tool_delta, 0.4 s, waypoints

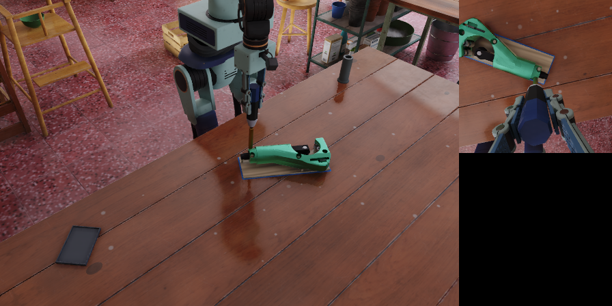R 67 658 926, 0 100 0, -73 0 -68, 32. Base. Camera 880, 0 68 74, 100 0 0

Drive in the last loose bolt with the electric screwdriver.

R500499505500500500469 B500500500
